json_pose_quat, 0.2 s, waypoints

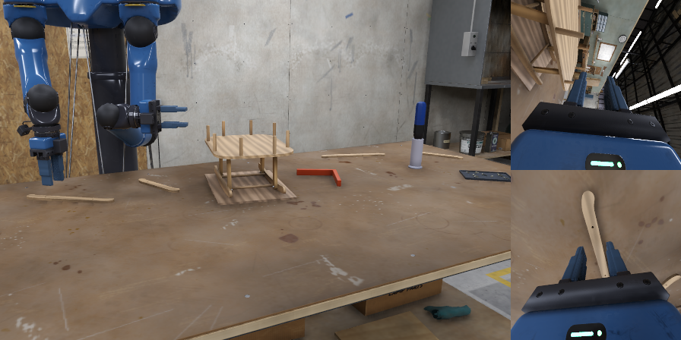R 575 106 62, 0 0 -100, -99 10 0, 38. L 431 446 219, -1 100 0, 0 0 100, 34. Base. Camera 1684 775 406, -96 -9 -26, -9 100 0
{"right": {"position": [0.575, 0.106, 0.062], "rotation": [0.001, 0.669, -0.743, 0.001], "gripper": 0.038}, "left": {"position": [0.431, 0.446, 0.219], "rotation": [0.005, 0.005, -0.706, -0.708], "gripper": 0.034}, "base": [0.000, 0.000, 0.000]}

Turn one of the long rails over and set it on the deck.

{"right": {"position": [0.574, 0.109, 0.043], "rotation": [0.000, 0.688, -0.725, 0.001]}, "left": {"position": [0.430, 0.446, 0.218], "rotation": [0.005, 0.003, -0.705, -0.709]}}
